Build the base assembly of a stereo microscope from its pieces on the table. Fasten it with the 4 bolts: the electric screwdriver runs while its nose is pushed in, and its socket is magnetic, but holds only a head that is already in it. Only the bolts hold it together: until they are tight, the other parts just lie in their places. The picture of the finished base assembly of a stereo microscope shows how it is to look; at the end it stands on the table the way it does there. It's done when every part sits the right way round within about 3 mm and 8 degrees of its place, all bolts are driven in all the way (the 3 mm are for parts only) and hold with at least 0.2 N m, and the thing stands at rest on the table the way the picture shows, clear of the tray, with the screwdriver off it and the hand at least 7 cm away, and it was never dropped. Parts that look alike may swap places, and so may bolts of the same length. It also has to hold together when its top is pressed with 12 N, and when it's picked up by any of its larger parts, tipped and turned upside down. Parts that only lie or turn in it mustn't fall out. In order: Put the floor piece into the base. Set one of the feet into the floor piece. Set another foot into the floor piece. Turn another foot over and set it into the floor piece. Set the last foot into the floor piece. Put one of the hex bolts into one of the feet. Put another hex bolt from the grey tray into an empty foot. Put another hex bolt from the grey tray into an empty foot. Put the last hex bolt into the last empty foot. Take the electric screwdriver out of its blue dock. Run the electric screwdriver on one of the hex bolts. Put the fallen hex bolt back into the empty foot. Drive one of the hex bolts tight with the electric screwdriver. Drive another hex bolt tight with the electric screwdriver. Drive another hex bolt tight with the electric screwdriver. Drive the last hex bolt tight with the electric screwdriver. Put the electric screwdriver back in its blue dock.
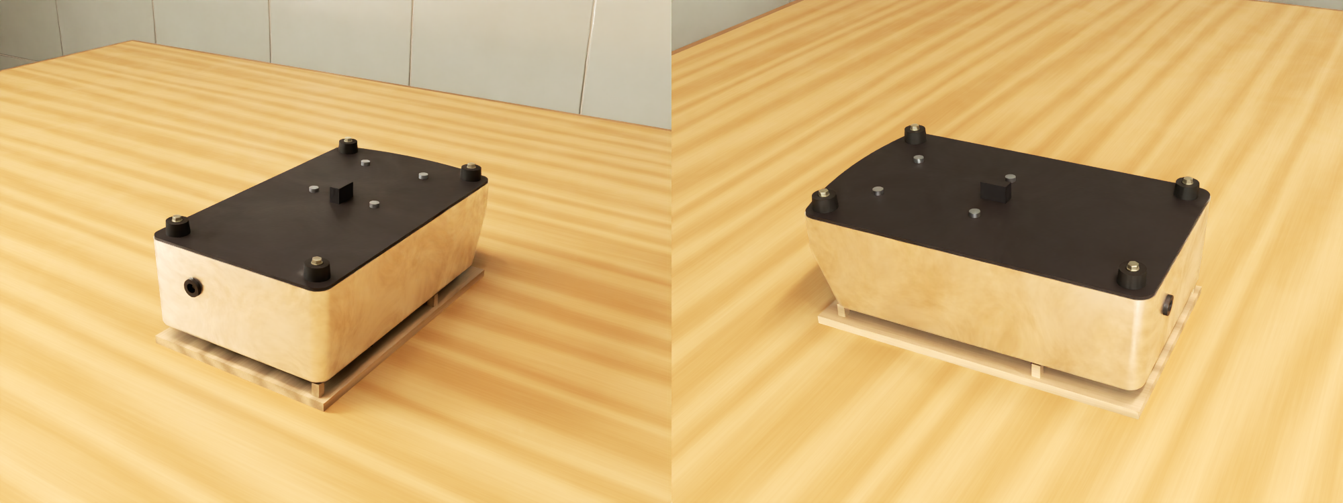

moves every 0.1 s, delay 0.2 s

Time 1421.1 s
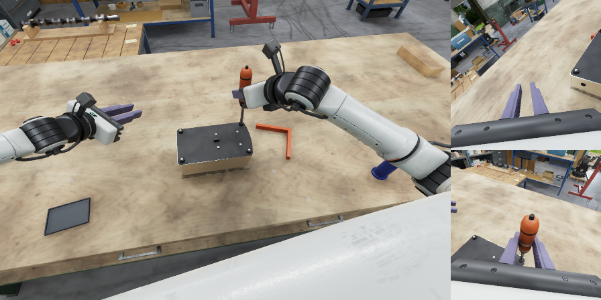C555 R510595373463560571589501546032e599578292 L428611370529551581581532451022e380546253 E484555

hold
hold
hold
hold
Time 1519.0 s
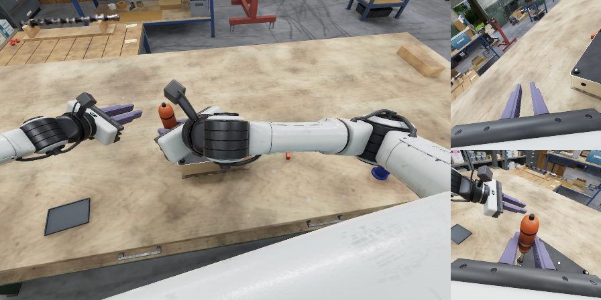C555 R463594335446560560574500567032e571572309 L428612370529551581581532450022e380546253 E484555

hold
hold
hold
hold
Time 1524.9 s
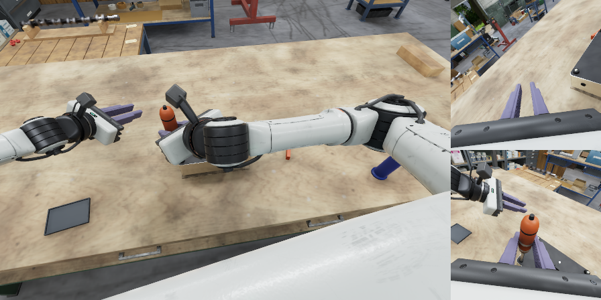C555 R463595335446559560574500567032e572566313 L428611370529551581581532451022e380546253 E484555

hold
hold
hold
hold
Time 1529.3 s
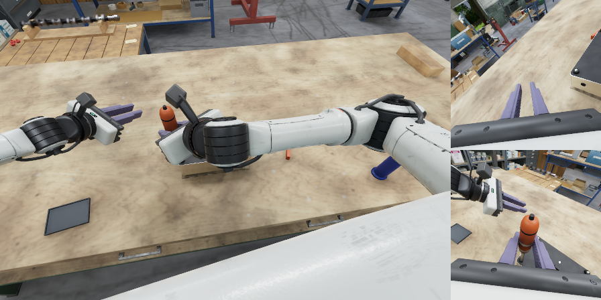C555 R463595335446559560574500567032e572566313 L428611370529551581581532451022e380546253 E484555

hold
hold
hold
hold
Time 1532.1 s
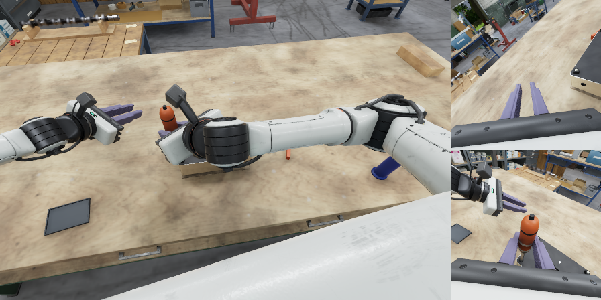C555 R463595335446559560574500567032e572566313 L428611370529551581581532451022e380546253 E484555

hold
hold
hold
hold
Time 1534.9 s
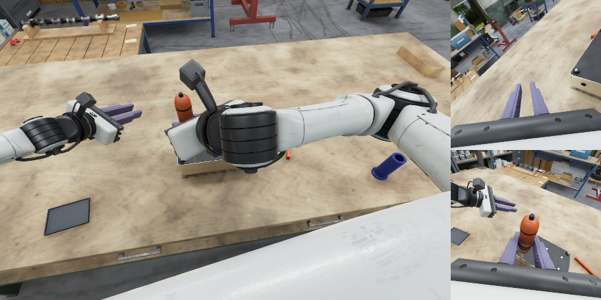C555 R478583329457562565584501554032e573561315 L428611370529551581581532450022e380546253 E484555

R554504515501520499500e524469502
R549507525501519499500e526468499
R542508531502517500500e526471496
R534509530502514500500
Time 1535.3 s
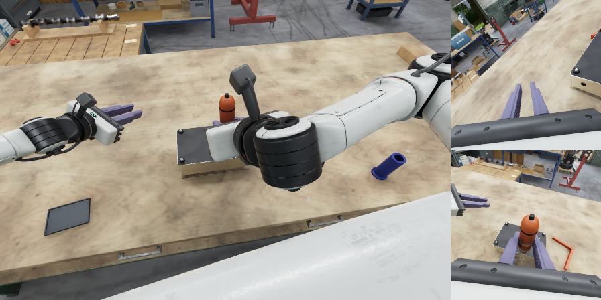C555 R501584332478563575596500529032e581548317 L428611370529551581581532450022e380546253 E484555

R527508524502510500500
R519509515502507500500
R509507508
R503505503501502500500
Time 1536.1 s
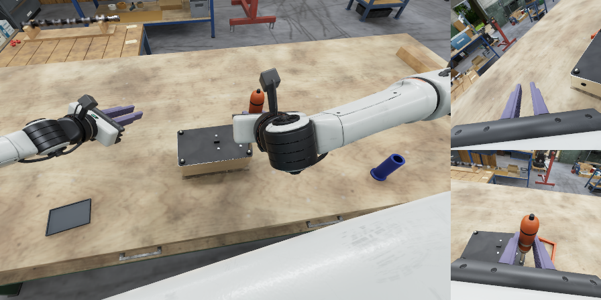C555 R517592345494560580600500508032e593545313 L428613370529551581581532450022e380548253 E484555

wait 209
R500500500
R500502499
R500503499
R500504499
R499505499
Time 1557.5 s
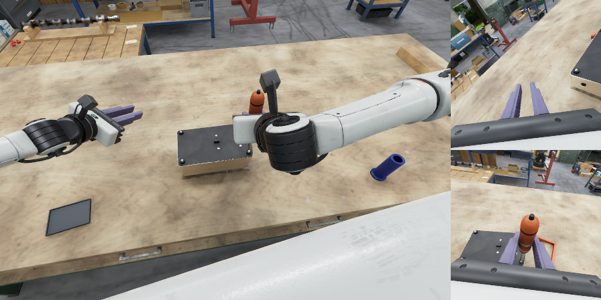C555 R517592345494560580600500508032e593545313 L428613370529551581581532450022e380548253 E484555

R499504500
R500503500
R500503500
hold
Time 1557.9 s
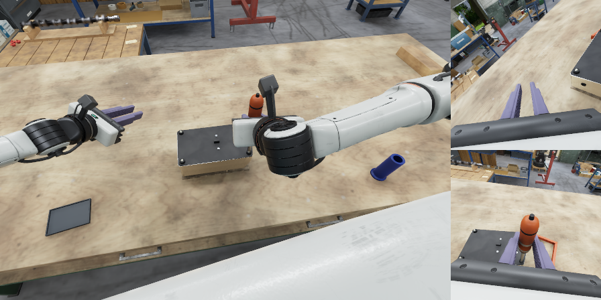C555 R516594345494560580600500508032e592546313 L428613370529551581581532450022e380548253 E484555

R500501499
R500501499
R500502499
hold
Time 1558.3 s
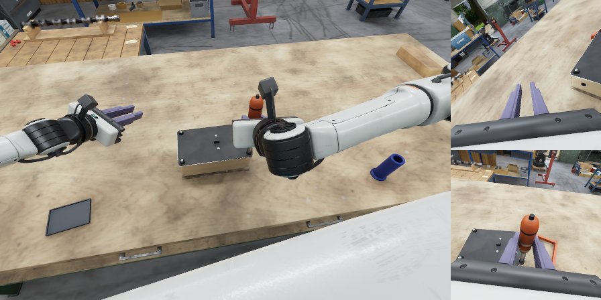C555 R517595345494560580600500508032e592547313 L428613370529551581581532450022e380548253 E484555

R500500500
hold
hold
hold
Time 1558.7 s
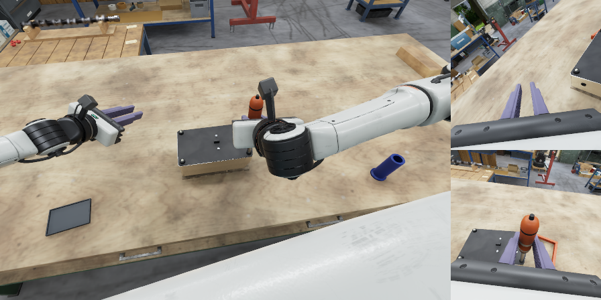C555 R516595345494560580600500508032e592547313 L428613370529551581581532451022e380548253 E484555

hold
hold
hold
hold
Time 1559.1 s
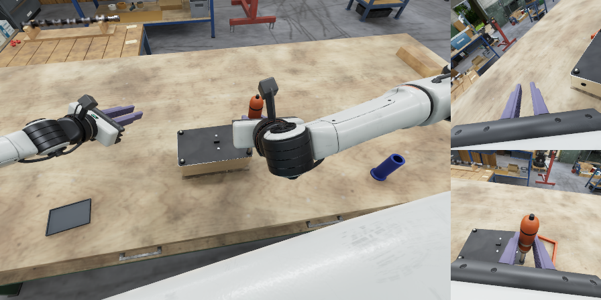C555 R516595345494560580600500508032e593547313 L428613370529551581581532450022e380548253 E484555

hold
hold
hold
hold
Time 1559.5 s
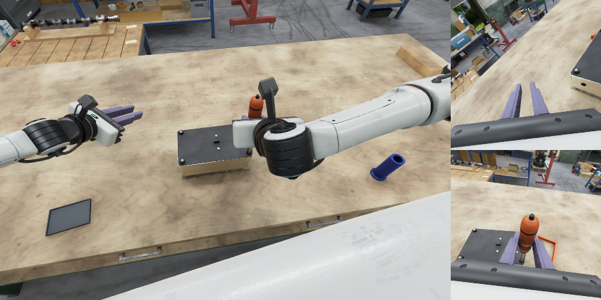C555 R517595345494560580600500508032e593547313 L428613370529551581581532450022e380548253 E484555

hold
hold
hold
hold
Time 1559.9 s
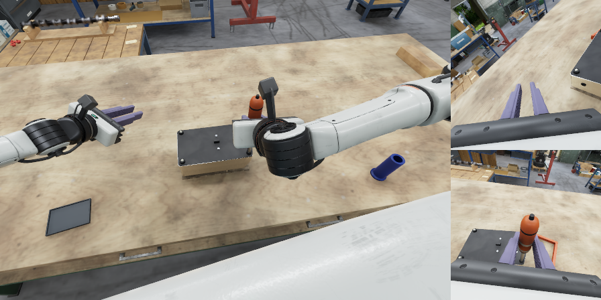C555 R517595345494560580600500508032e593547313 L428613370529551581581532450022e380548253 E484555

hold
hold
hold
hold
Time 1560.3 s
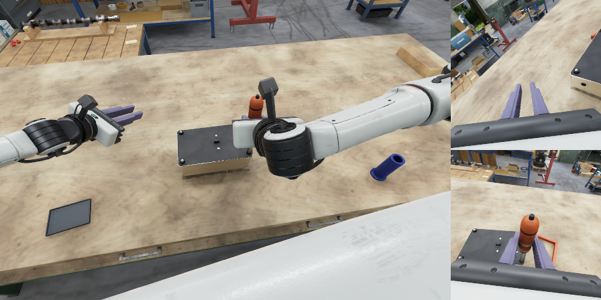C555 R517595345494560580600500508032e593547313 L428613370529551581581532450022e380548253 E484555

hold
hold
hold
hold
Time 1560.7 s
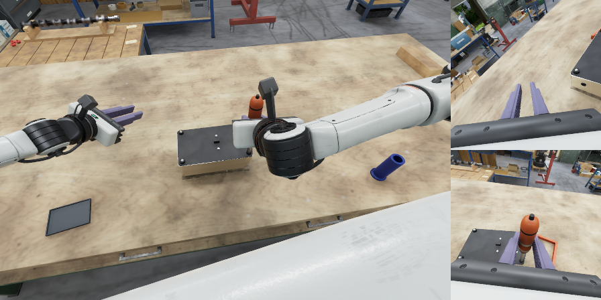C555 R517595345494560580600500508032e593547313 L428613370529551581581532450022e380548253 E484555

hold
hold
hold
hold
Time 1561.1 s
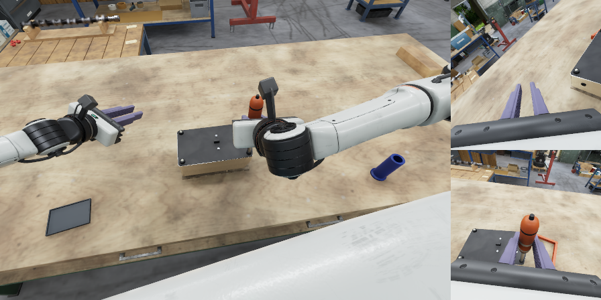C555 R517595345494560580600500508032e593547313 L428613370529551581581532450022e380548253 E484555

hold
hold
hold
hold
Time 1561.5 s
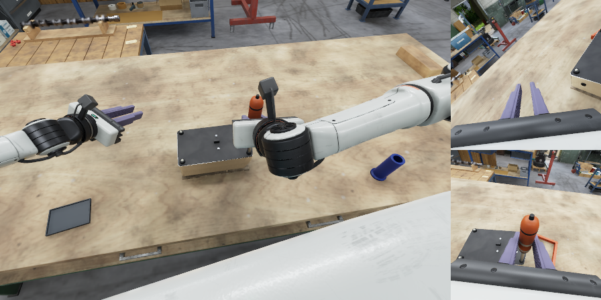C555 R517595345494560580600500508032e593547313 L428613370529551581581532450022e380548253 E484555

hold
R500502500
R500504500
hold
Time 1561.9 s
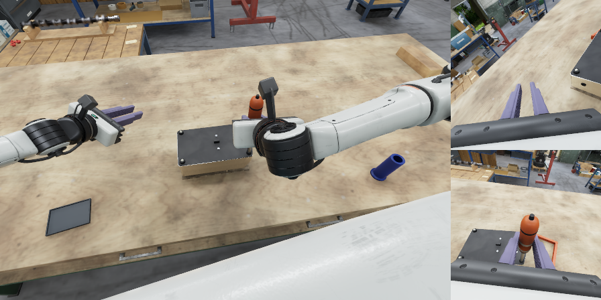C555 R517595345494560580600500508032e593547313 L428613370529551581581532450022e380548253 E484555

R500504500
R500505500
hold
hold
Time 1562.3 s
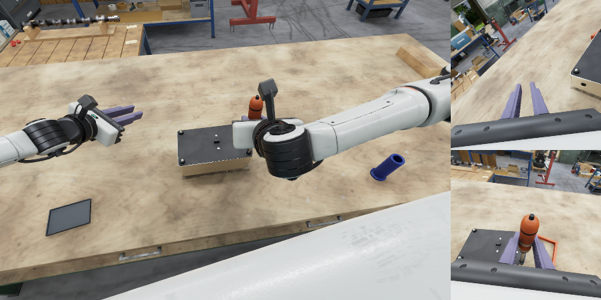C555 R516596345494559580600500508032e592547313 L428613370529551581581532451022e380548253 E484555

R500504500
R500504500
R500504500
R500504500
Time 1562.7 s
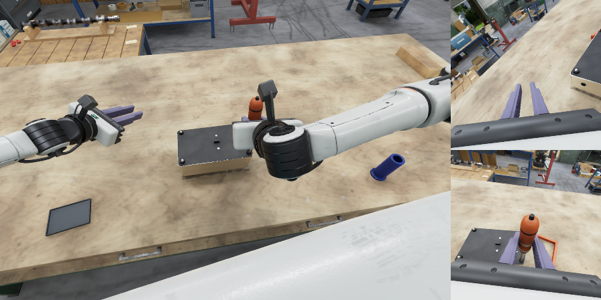C555 R517596345494560580600499509032e592547313 L428613370529551581581532451022e380548253 E484555

R500505500
hold
hold
hold
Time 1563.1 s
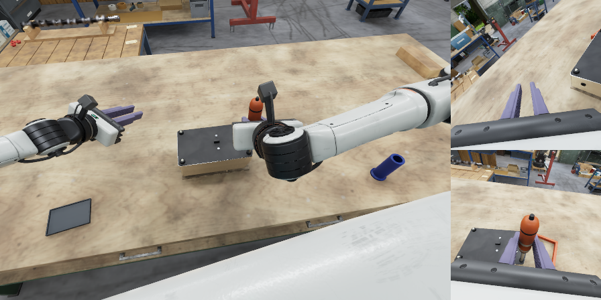C555 R517597345494559580600499508032e592548313 L428613370529551581581532451022e380548253 E484555

hold
hold
hold
Re499498501
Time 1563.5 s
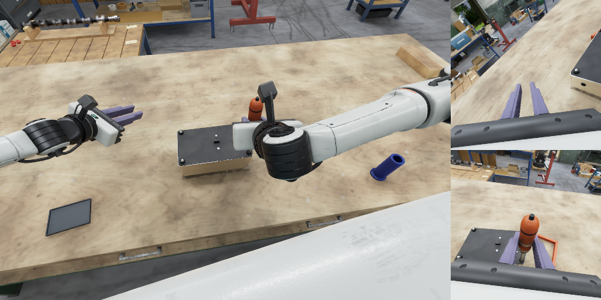C555 R517597345494559580600499508032e592548313 L428613370529551581581532451022e380548253 E484555

R500505500
hold
hold
hold
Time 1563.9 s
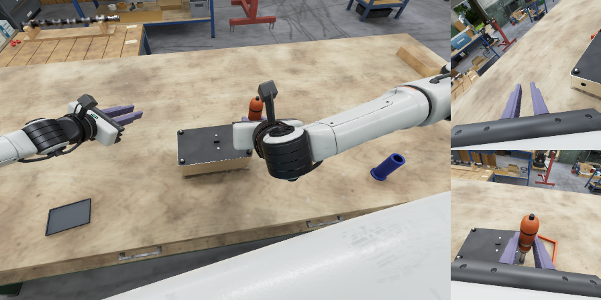C555 R517596345494559580600500508032e592547313 L428612370529551581581532451022e380547253 E484555

R499505500
hold
hold
R500505500
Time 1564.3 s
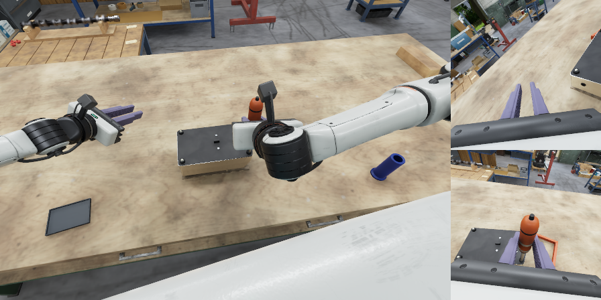C555 R517596345494559580600499508032e592547313 L428612370529551581581532451022e380547253 E484555

hold
hold
hold
hold
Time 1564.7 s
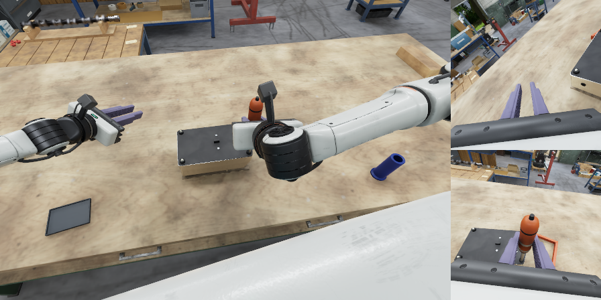C555 R517597345494559580600499508032e592547313 L428612370529551581581532451022e380547253 E484555

hold
hold
hold
hold
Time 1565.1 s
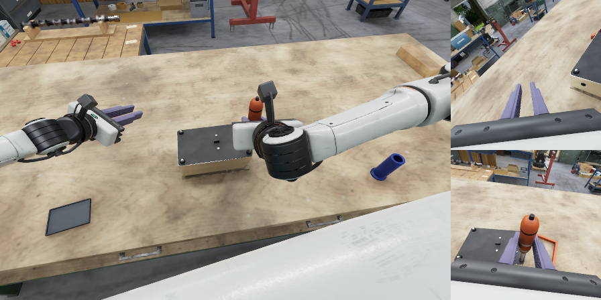C555 R517597345494559580600499508032e592547313 L428613370529551581581532451022e380547253 E484555

hold
hold
hold
hold
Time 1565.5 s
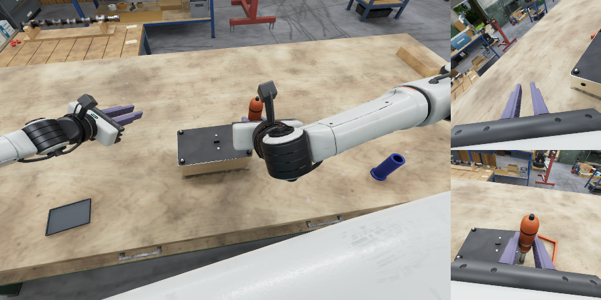C555 R517597345494559580600499508032e592547313 L428612370529551581581532451022e380547253 E484555

hold
hold
hold
hold
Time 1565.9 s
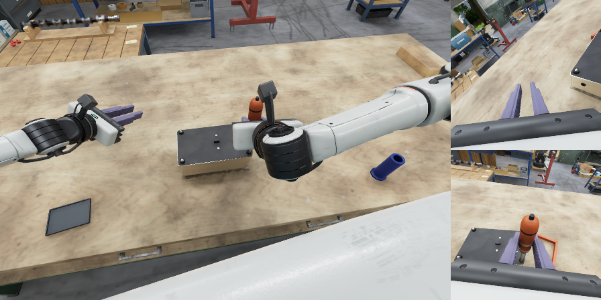C555 R517597345494559580600499508032e592547313 L428612370529551581581532451022e380547253 E484555

hold
hold
hold
hold
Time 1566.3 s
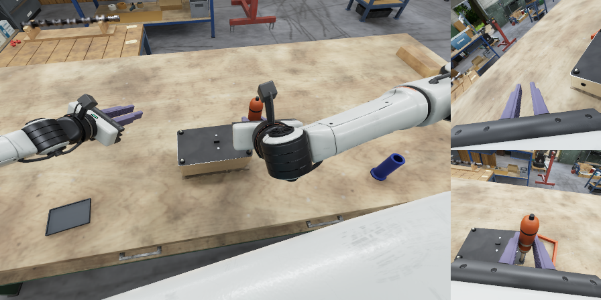C555 R517597345494559580600499508032e592547313 L428612370529551581581532451022e380547253 E484555

hold
hold
hold
hold
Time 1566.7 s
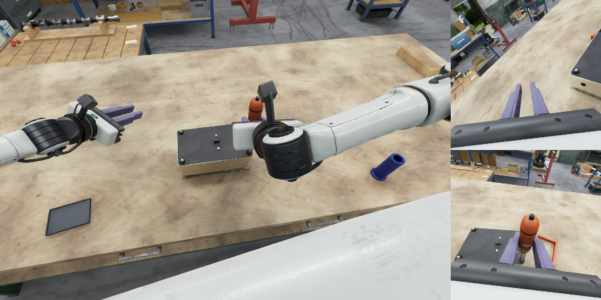C555 R517597345494559580600499508032e592547313 L428612370529551581581532451022e380547253 E484555

hold
hold
hold
hold
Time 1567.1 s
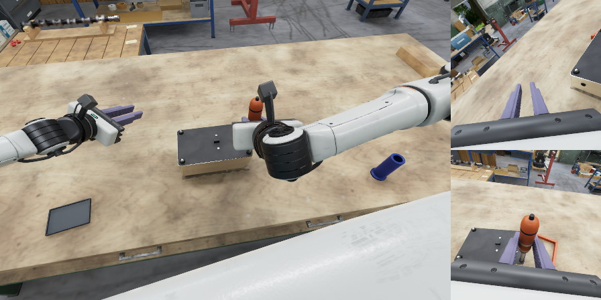C555 R517597345494559580600499508032e592547313 L428612370529551581581532451022e380547253 E484555

hold
hold
hold
hold
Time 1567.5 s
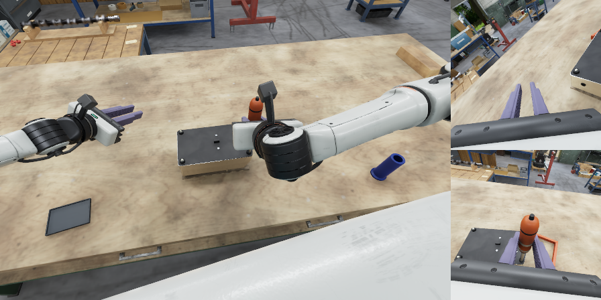C555 R517597345494559580600499508032e592547313 L428612370529551581581532451022e380547253 E484555

hold
hold
hold
hold
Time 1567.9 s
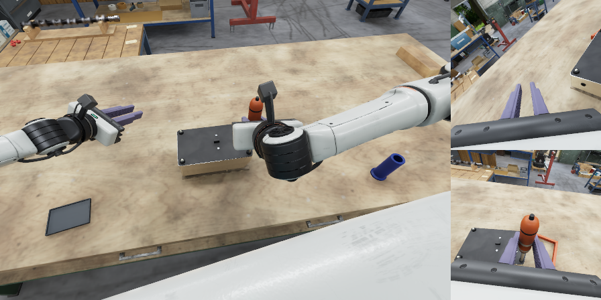C555 R517597345494559580600499508032e592547313 L428612370529551581581532451022e380547253 E484555

hold
hold
hold
hold
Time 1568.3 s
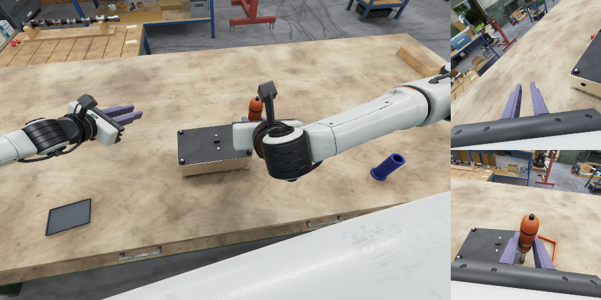C555 R517597345494559580600499508032e592547313 L428612370529551581581532451022e380547253 E484555

hold
hold
hold
hold
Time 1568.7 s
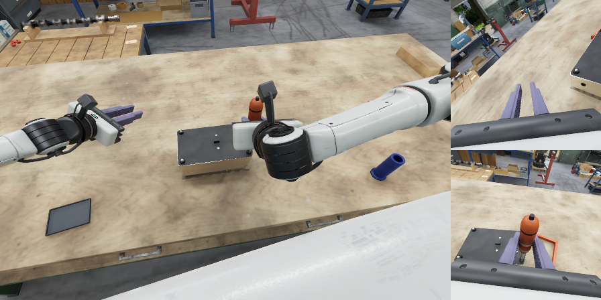C555 R517597345494559580600499508032e592547313 L428612370529551581581532451022e380547253 E484555

hold
hold
hold
hold
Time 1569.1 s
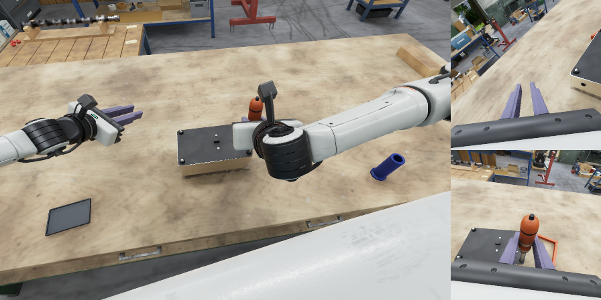C555 R517597345494559580600499508032e592547313 L428612370529551581581532451022e380547253 E484555

hold
hold
hold
hold
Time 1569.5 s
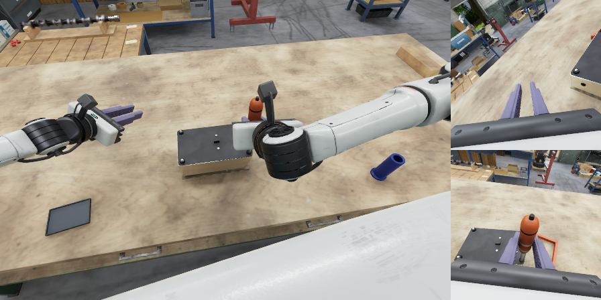C555 R517597345494559580600499508032e592547313 L428612370529551581581532451022e380547253 E484555

hold
hold
hold
hold
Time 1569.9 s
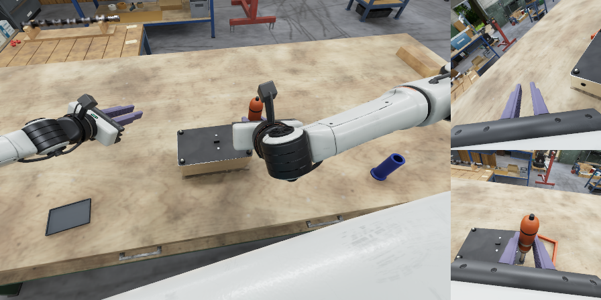C555 R517597345494559580600499508032e592547313 L428612370529551581581532451022e380547253 E484555

hold
hold
hold
hold
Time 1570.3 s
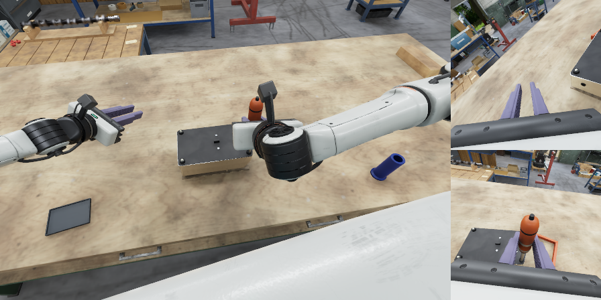C555 R517597345494559580600499508032e592547313 L428612370529551581581532451022e380547253 E484555

hold
hold
hold
hold
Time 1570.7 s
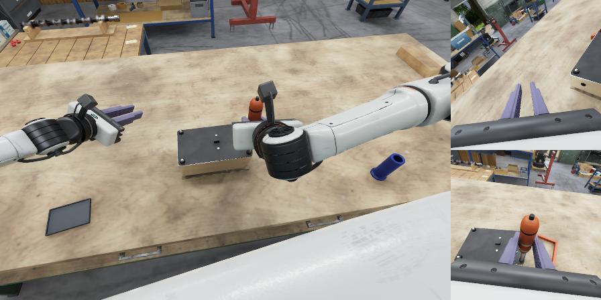C555 R517597345494559580600499508032e592547313 L428612370529551581581532451022e380547253 E484555

hold
hold
hold
hold
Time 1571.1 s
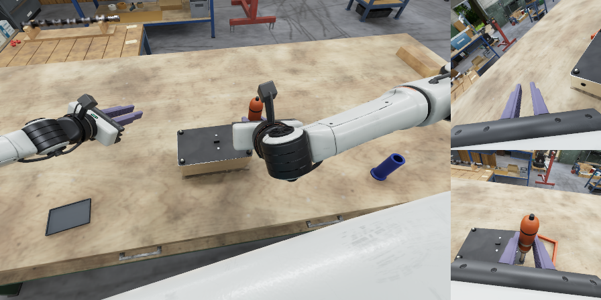C555 R517597345494559580600499508032e592547313 L428612370529551581581532451022e380547253 E484555

hold
hold
hold
hold
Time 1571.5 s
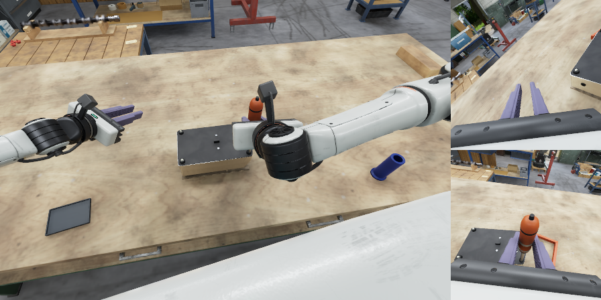C555 R517597345494559580600499508032e592547313 L428612370529551581581532451022e380547253 E484555

hold
hold
hold
hold
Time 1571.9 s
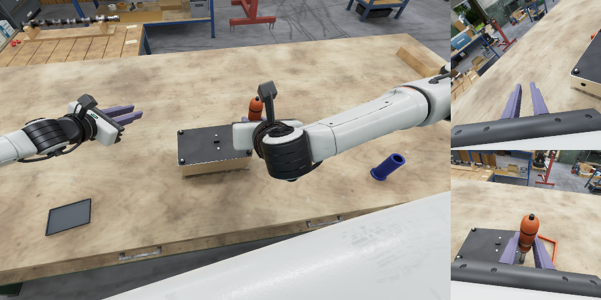C555 R517597345494559580600499508032e592547313 L428612370529551581581532451022e380547253 E484555

hold
hold
hold
hold
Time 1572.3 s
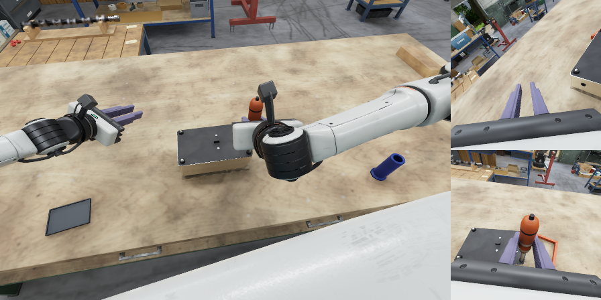C555 R517597345494559580600499508032e592547313 L428612370529551581581532451022e380547253 E484555

hold
hold
hold
hold
